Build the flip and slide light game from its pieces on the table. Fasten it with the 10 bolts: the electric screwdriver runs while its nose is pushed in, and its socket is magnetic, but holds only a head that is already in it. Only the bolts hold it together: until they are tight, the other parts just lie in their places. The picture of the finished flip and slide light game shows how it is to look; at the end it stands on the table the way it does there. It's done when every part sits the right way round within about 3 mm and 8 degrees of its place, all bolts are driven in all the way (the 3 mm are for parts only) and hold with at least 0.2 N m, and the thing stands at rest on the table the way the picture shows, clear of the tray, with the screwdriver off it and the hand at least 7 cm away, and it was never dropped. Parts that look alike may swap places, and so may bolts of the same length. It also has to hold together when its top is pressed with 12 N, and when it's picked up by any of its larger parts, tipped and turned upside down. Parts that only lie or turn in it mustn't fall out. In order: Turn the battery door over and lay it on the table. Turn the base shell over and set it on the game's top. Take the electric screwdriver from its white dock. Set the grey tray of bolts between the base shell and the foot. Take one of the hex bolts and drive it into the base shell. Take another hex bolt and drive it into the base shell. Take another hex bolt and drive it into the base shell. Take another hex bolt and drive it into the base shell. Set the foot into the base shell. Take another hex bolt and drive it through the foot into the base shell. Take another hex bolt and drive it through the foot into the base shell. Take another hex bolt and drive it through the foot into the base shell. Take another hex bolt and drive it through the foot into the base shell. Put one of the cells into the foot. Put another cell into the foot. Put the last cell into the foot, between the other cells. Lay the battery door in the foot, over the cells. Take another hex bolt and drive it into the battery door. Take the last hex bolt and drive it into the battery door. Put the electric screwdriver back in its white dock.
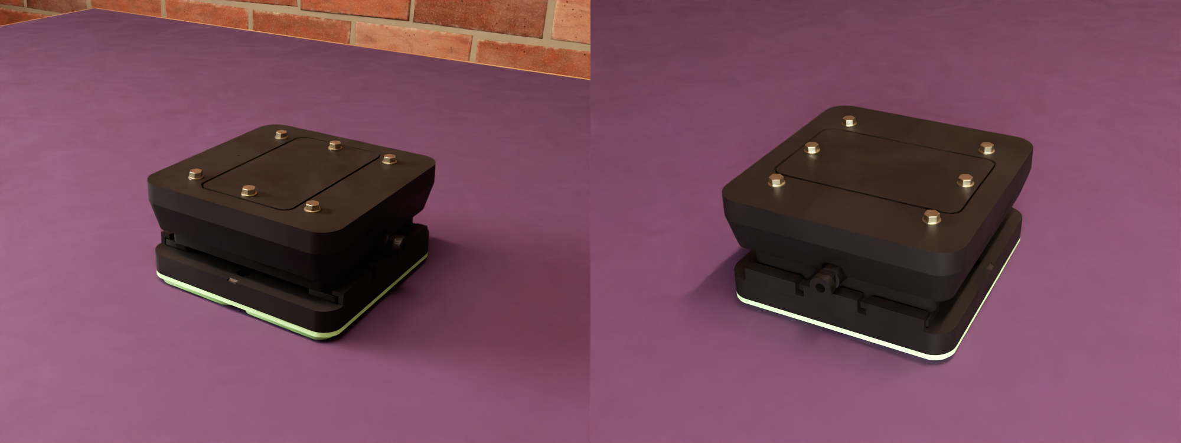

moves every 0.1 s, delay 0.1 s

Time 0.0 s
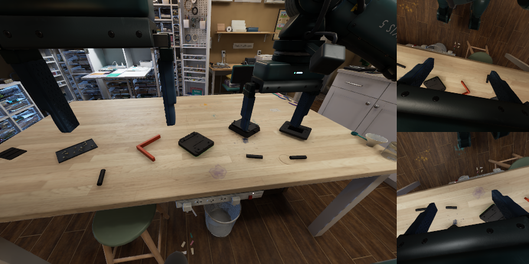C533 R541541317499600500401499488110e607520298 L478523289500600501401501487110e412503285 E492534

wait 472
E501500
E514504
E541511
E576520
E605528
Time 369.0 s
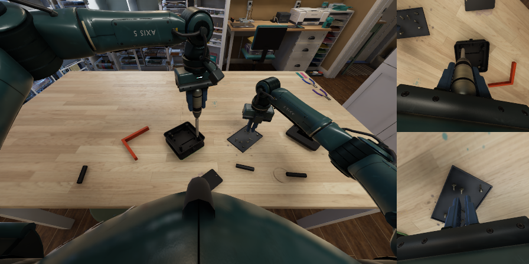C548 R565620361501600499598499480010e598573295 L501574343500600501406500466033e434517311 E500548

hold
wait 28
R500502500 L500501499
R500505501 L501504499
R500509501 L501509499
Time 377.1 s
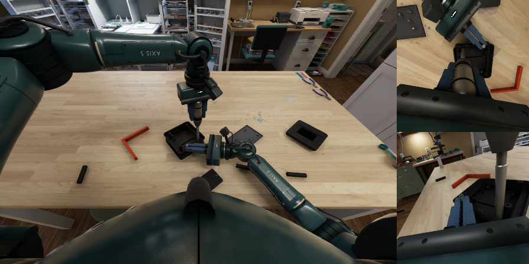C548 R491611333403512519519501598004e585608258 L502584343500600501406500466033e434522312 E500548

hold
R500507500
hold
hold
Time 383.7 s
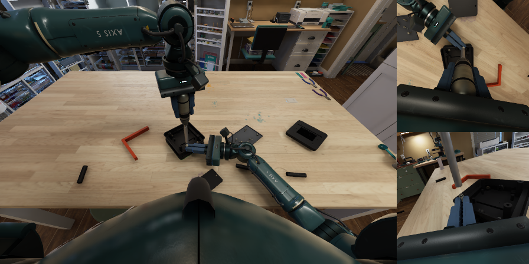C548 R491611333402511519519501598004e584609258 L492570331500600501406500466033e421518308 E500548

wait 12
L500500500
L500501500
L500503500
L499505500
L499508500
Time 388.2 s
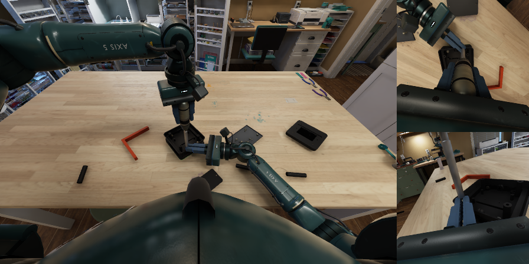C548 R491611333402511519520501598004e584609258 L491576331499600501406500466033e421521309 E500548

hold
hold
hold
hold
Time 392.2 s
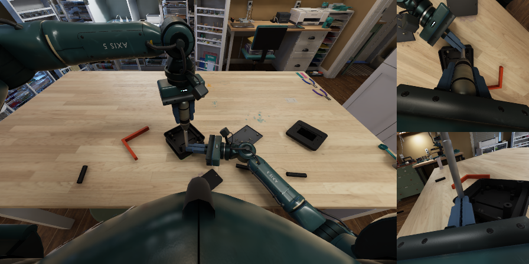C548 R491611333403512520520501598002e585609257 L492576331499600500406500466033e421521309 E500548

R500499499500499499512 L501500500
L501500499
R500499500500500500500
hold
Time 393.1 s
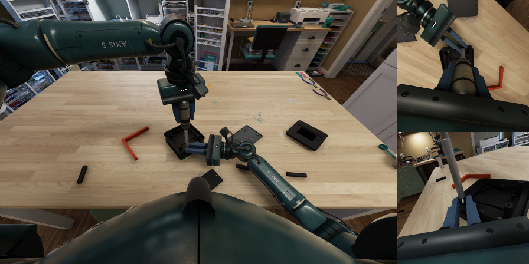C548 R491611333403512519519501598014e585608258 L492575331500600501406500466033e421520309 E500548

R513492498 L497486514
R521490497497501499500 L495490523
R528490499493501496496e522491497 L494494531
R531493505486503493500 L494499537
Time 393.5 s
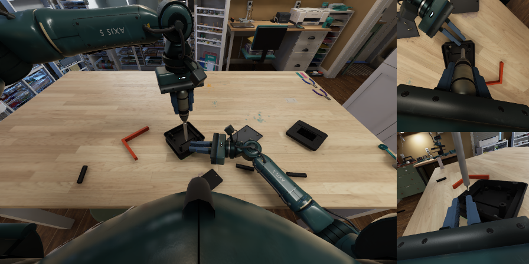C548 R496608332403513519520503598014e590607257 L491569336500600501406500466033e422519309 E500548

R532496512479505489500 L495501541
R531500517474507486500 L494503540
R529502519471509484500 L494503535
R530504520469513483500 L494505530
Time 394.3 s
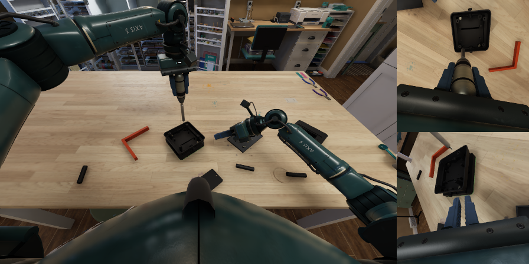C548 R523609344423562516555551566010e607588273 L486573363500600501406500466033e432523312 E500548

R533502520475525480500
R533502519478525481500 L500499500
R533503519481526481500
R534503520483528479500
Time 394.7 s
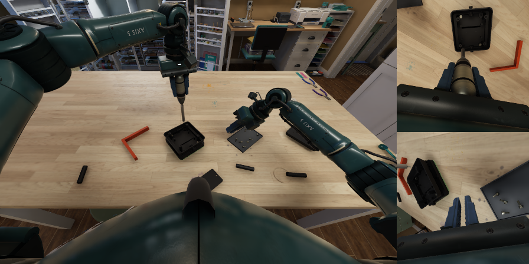C548 R537610352448585511584549522010e606579284 L486574364500600501406500466033e432524312 E500548

R533502520485529478500
R533501520487530479500
R532502519489529479500
R527507516493525482500
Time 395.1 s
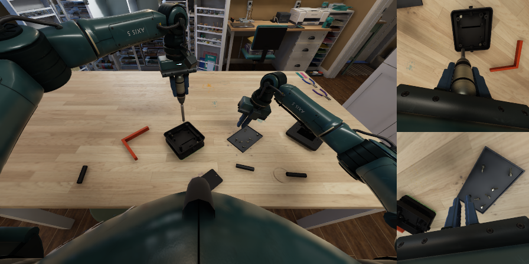C548 R552611360479598505595522476010e601571294 L486574364500600501406500466033e432524312 E500548

R518512512496518487500
R511517507498511492500
R505517503499505496500
R502515501
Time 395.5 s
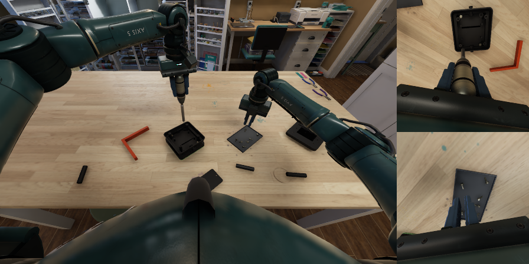C548 R561615365499600499586500450010e595568299 L486574364500600501406500466033e432524312 E500548

R500511501
R500506500
R500502500
hold
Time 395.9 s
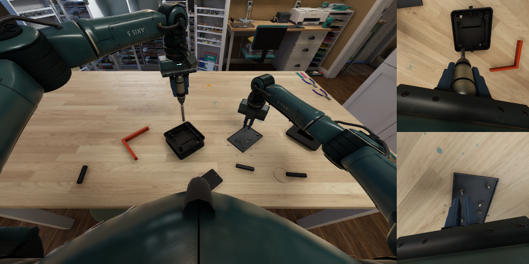C548 R561620365501600499586499448010e594570299 L486574364500600501406500466033e432524312 E500548

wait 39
R500502500500499500500 L500501499
R500504501500497500500 L500503498
R500508501500496500500 L499508498
R501511500500495500500 L499511498
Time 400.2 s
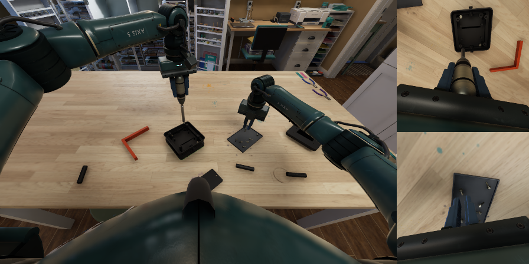C548 R562621365501600499587499450010e594570299 L486575363500600501406500466033e432524312 E500548

R501513499500495500500 L500514499
R501512499 L501513499
R501510499500498500500 L501512500e500503500
R500508500 L501509500
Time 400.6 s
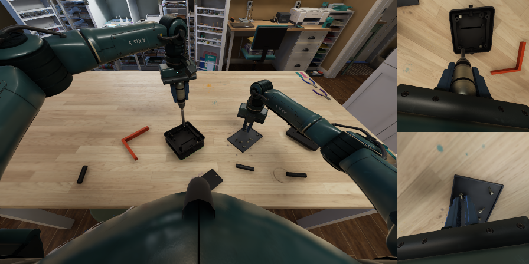C548 R562625366501600499589499455010e594571298 L486580363500600501406500466033e431527313 E500548

R499505500 L501506500
R499503500500500500490 L501505500
L500503500
L500503500
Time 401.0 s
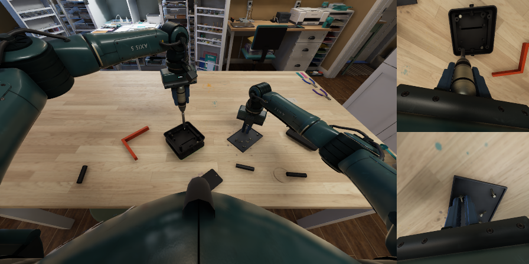C548 R562628365501600499590499456008e593572298 L486583363500600501406500466033e431527313 E500548

hold
hold
hold
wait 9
R500499500500500500509
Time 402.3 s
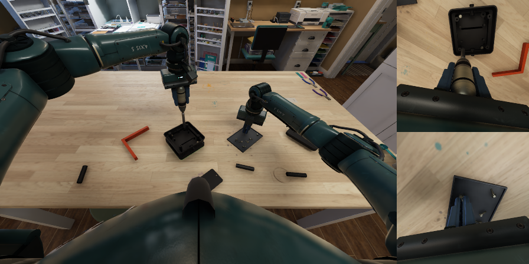C548 R562628366501600499590499456003e593572298 L486583363500600501406500466033e431528313 E500548

R499495500
R499488500
R498481500501498502509
R495478499501495504500
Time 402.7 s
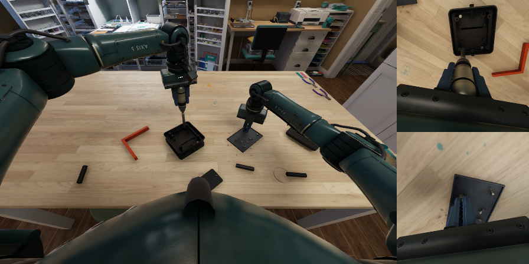C548 R561624366501600500590499456004e593571298 L486583363500600501406500466033e431528313 E500548

R489479498502489508500e506499497
R483482497504483513500
R476487495507477517500
R472490494510472521500
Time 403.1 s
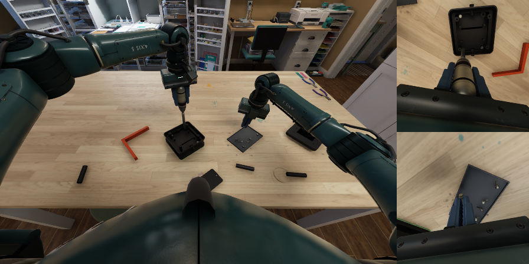C548 R556616365486599503596514474004e597571297 L486583363500600501406500466033e431528313 E500548

R470491493514470523500
R471491492516471523500
R471491492519472522500
R470492493521473521500
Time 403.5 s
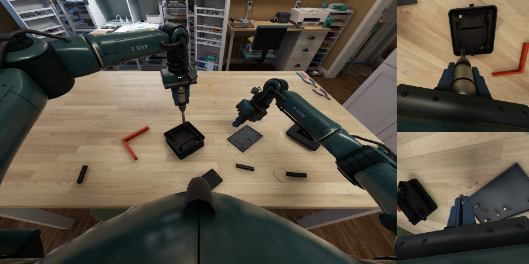C548 R543613362454588510588544520004e601575291 L486583363500600501406500466033e431528313 E500548

R470492493524474522500
R471491493526476521500
R473490493527480520500
R473489493528482519500e490524483
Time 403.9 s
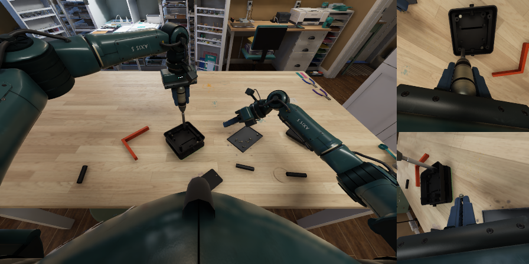C548 R530608360426565516558550564004e603583284 L486583363500600501406500466033e431528313 E500548

R474489493530484519500
R473489493532486519500
R474490493532488518500
R475493493529491516500
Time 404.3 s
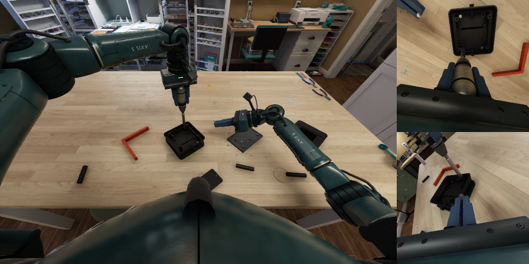C548 R519603357408535519530528591004e598593276 L486584363500600501406500466033e431528313 E500548

R475500495524494513500
R476507497517497509500
R477515500509498505500
R481518502
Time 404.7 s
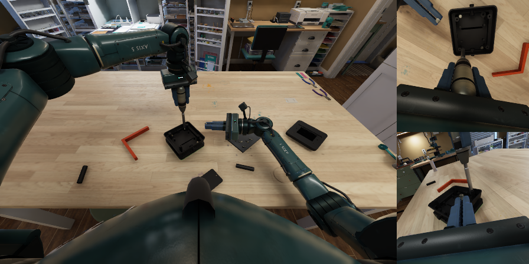C548 R509603355403513519520502598004e588601272 L486584363500600501406500466033e431528313 E500548

R486518502
R491515502
R496512501
R499509500
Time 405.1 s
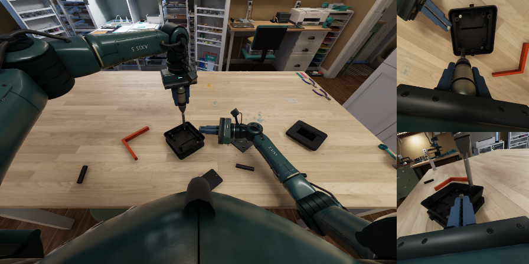C548 R503610356403512519519502598004e582603273 L486584363500600501406500466033e431528313 E500548

R500506499
R500506499
R500506499500500499500
hold
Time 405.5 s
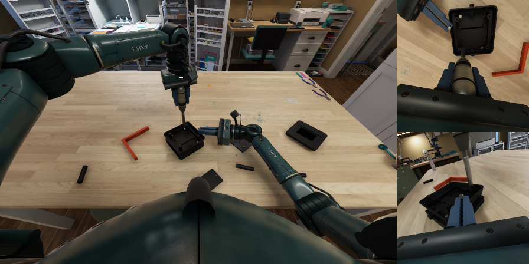C548 R503611356402511519519501598004e581603273 L486584363500600501406500466033e431528313 E500548

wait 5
L499504501
L499506501
L499507501
L500506500
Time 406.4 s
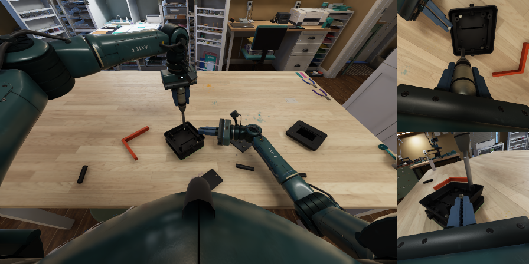C548 R503611356402511519520500598004e581604273 L486584363500600501406500466033e431528313 E500548

L500506500
L500503500
L500505500
L500506500
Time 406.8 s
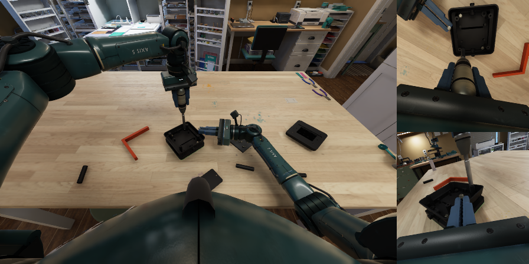C548 R503611356402511519520500598004e581604273 L486585363500600501406501466033e431529313 E500548

L500506500
L500506500
L500506500
hold
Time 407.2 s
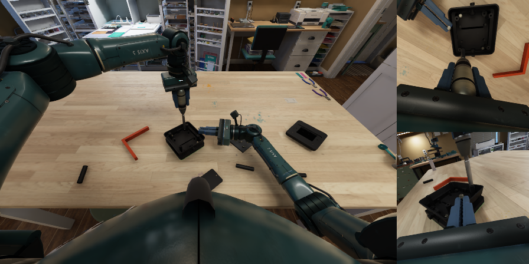C548 R503611356403511519520500598004e581604273 L486586363500600502406500466033e431529313 E500548

hold
hold
Le498510501
L500506500
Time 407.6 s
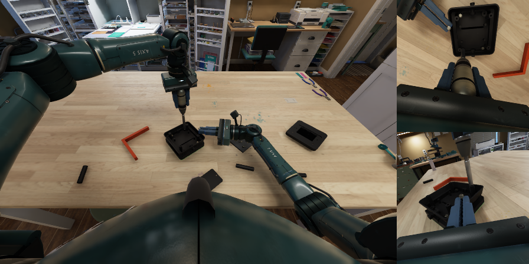C548 R503611356403511519520500598004e581604273 L486586363500600502406500466033e431529313 E500548

L499507500
hold
L500506500
L500507500
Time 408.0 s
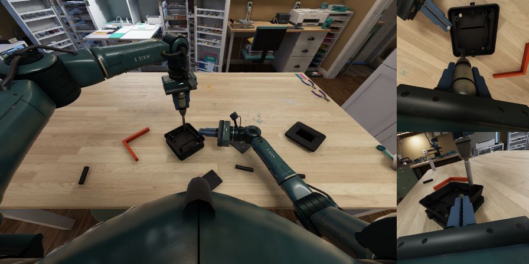C548 R503613356403511519520500598004e580604273 L486589363500600502406501466033e431533314 E500548

hold
L500507500
hold
L500507500
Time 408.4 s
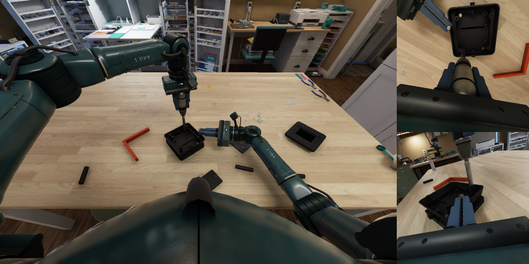C548 R503613356403511519520500598004e580604273 L486589363500600502406500466033e431533314 E500548

L500508500
hold
hold
hold
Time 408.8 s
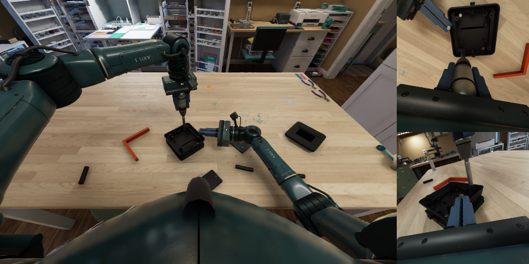C548 R503613356403511520520500598004e580604273 L486589363500600502406500466033e431534314 E500548

hold
L500508500
hold
hold
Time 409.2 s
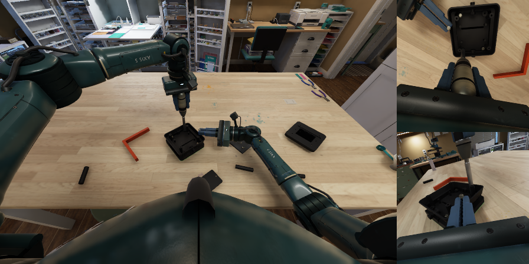C548 R503613356403511519520500598004e580604273 L486589363500600502406500466033e431534314 E500548

hold
hold
hold
hold
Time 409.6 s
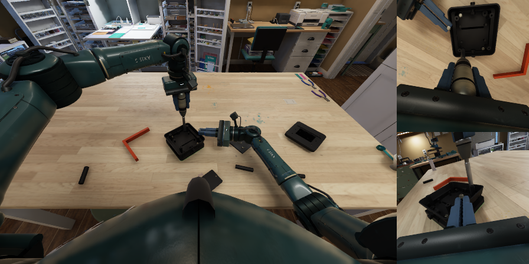C548 R503613356403511520520500598004e580604273 L486589363500600502406500466033e431534314 E500548

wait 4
L500507500
L500505500
L499501501
L499496501
L499488501
L498479501
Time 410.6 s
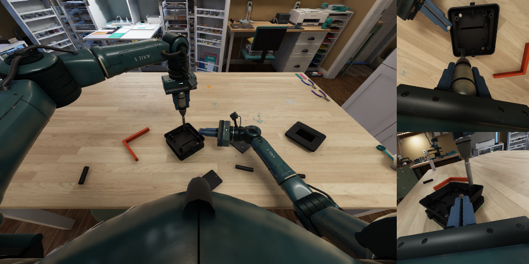C548 R503613356402511519520500598004e580604273 L486588363500600501406500466033e431533314 E500548

L499469500
L502467498
L509469495
L517474492
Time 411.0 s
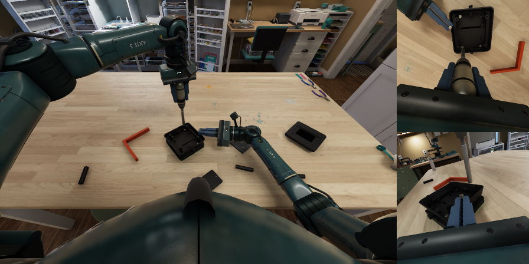C548 R503613356402511519519500598004e580604273 L486578363500600501406500466033e431528313 E500548

L525484488
L530493484
L529500485
L525503488
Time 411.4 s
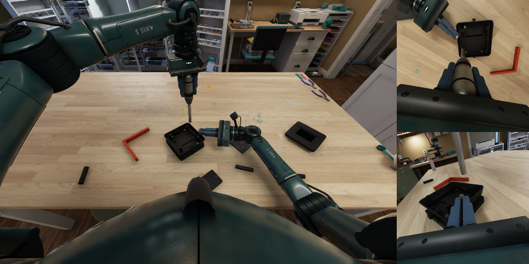C548 R503613356402511519519500598004e580604273 L495571358500600501406500466033e437524313 E500548

L517504493
L509504496
L503504499
hold
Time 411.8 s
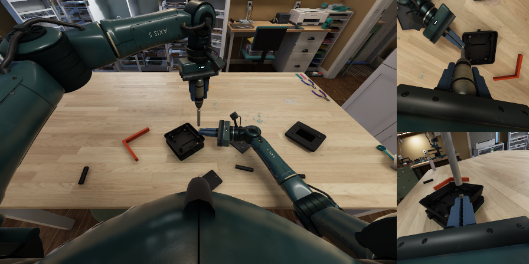C548 R503613356402511519519500598004e580604273 L503572354500600501406500466033e441525314 E500548

hold
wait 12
L500500500
L500502501
L500504501
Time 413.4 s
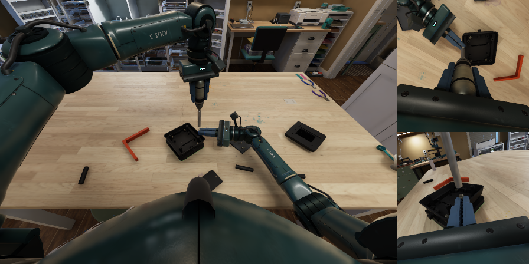C548 R503613356402511519519500598004e580604273 L503573354500600501406500466033e441525314 E500548

L500506500
L500507499
L500507499
L500507500
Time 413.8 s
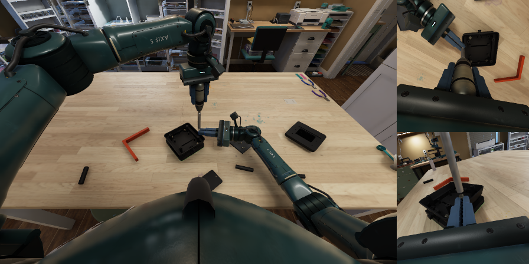C548 R503613356402511519519500598004e580604273 L503576354500600501406500466033e441526314 E500548

L500507500
L500506500
L501507499
L501507500
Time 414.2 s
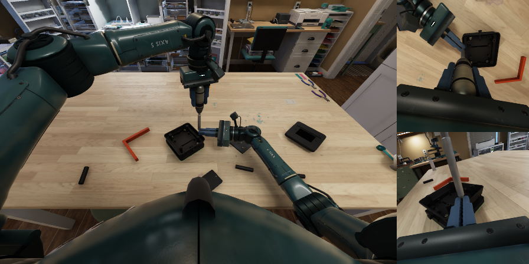C548 R503613356402511519520500598004e580604273 L503577354500600501406500466033e440527314 E500548

L501507500
R500506499499500498509
hold
hold
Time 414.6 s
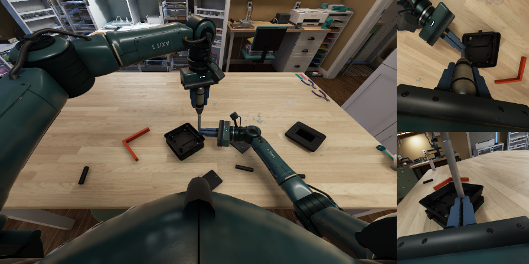C548 R503613356403511520520500598004e580604273 L503578354500600501406500466033e441528314 E500548

hold
hold
R500501501500500500500 L500499501499500500500
L500500501
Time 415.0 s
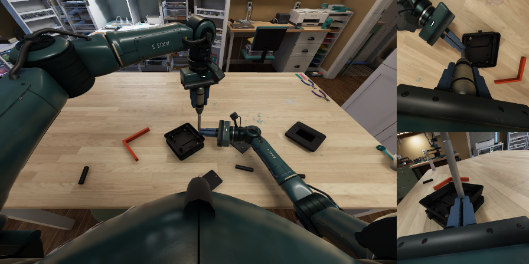C548 R503613356403511520520500598004e580604273 L503578354499600501406500466033e441528314 E500548

hold
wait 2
R500500500
hold
hold
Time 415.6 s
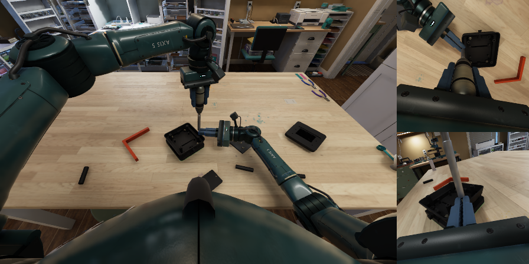C548 R503613356403511520520500598004e580604273 L503578354499600501406500466033e441527314 E500548

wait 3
L500503500
L500504500
L500506500500501499500
L500507500
hold
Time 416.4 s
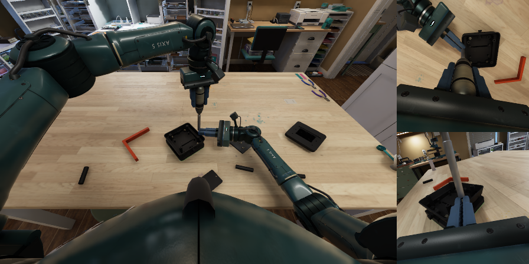C548 R503613356403511520520500598004e580604272 L503578354499600501406500466033e441528314 E500548

L501506500
hold
R500501500
hold
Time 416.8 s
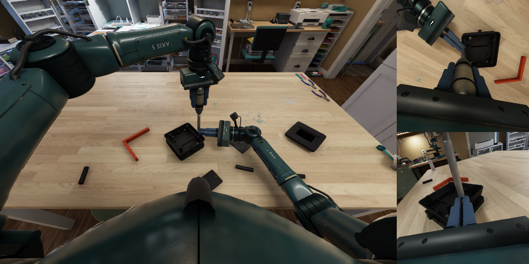C548 R503613356403511520520500598004e580604272 L503579354499600501406499466033e441528314 E500548

hold
R500500501500500500497 L500500500500500500500
L500500500499500500500
hold
